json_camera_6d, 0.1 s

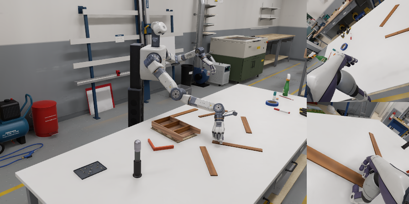R 447 265 1731, 12 96 24, -33 27 -91, 27, tips 16 18 106, 16 76 108, 6 44 75, -10 40 66, -21 39 60. L 521 -284 2552, -3 94 33, -85 -20 50, 96, tips 15 12 123, 21 -106 124, 4 -106 125, -13 -107 122, -28 -104 102. Base. Camera 815, 3 -94 -33
{"right": {"position": [0.447, 0.265, 1.731], "rotation": [0.936, -0.031, -0.351, -0.330, 0.268, -0.905], "gripper": 0.027, "thumb": [0.016, 0.018, 0.106], "index": [0.016, 0.076, 0.108], "middle": [0.006, 0.044, 0.075], "ring": [-0.010, 0.040, 0.066], "little": [-0.021, 0.039, 0.060]}, "left": {"position": [0.521, -0.284, 2.552], "rotation": [-0.533, 0.263, -0.804, -0.846, -0.195, 0.497], "gripper": 0.096, "thumb": [0.015, 0.012, 0.123], "index": [0.021, -0.106, 0.124], "middle": [0.004, -0.106, 0.125], "ring": [-0.013, -0.107, 0.122], "little": [-0.028, -0.104, 0.102]}, "base": [0.000, 0.000, 0.000]}

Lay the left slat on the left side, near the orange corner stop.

{"right": {"position": [0.448, 0.270, 1.731], "rotation": [0.933, -0.029, -0.358, -0.338, 0.267, -0.902], "gripper": 0.028, "thumb": [0.016, 0.018, 0.106], "index": [0.016, 0.077, 0.107], "middle": [0.006, 0.044, 0.075], "ring": [-0.010, 0.040, 0.065], "little": [-0.021, 0.039, 0.060]}, "left": {"position": [0.521, -0.284, 2.552], "rotation": [-0.533, 0.263, -0.804, -0.846, -0.195, 0.497], "gripper": 0.096, "thumb": [0.015, 0.012, 0.123], "index": [0.021, -0.106, 0.124], "middle": [0.004, -0.106, 0.125], "ring": [-0.013, -0.107, 0.122], "little": [-0.028, -0.104, 0.102]}, "base": [0.000, 0.000, 0.000]}
